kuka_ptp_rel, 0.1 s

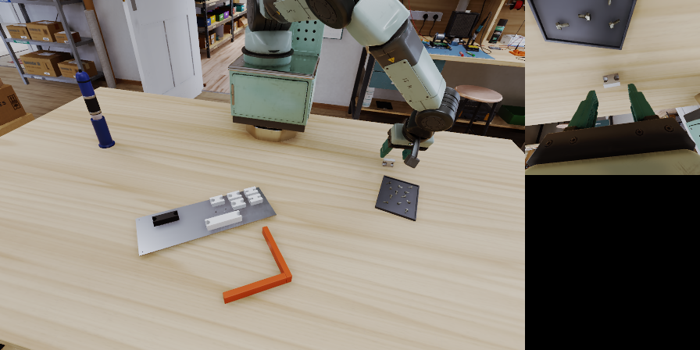R joints -28 74 47 94 -28 50 -108, 148 393 817, -53 -6 -85, 11 -99 1, 53. Camera 897 161 1247, -77 -16 -61, -23 97 3

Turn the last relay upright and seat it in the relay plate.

PTP_REL {A1 -0.21, A2 0.68, A3 -0.34, A4 -0.39, A5 -0.26, A6 -0.32, A7 -0.16}
